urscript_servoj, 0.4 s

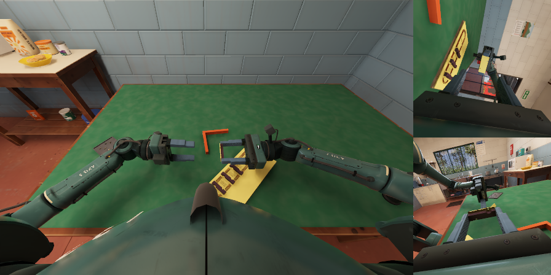R joints 45 57 -74 108 -19 40 -110, 382 -60 139, 1 100 -8, 100 -1 4, 58. L joints 20 45 -39 108 -52 51 6, 383 52 141, 0 -100 -8, -3 -8 100, 69. Torso joints 349. Base. Head 0 48. Camera 108 0 515, 67 0 -74, 0 -100 0
servoj([0.7852, 1.0015, -1.2928, 1.8780, -0.3282, 0.6946, -1.9139]) # right
rq_move(120) # right
servoj([0.3406, 0.7831, -0.6733, 1.8778, -0.9000, 0.8892, 0.1052]) # left
rq_move(94) # left
set_torso([0.349])
set_base([0.000, 0.000, 0.0000])
set_head([-0.0013, 0.8358])

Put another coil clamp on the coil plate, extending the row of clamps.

servoj([1.1703, 1.0632, -1.5642, 1.9578, -0.8617, 0.6495, -1.5340]) # right
rq_move(143) # right
servoj([0.5759, 0.9491, -0.8016, 1.9294, -1.2058, 0.9793, 0.2850]) # left
rq_move(73) # left
set_base([0.000, 0.000, -0.0001])
set_head([-0.0035, 0.8352])
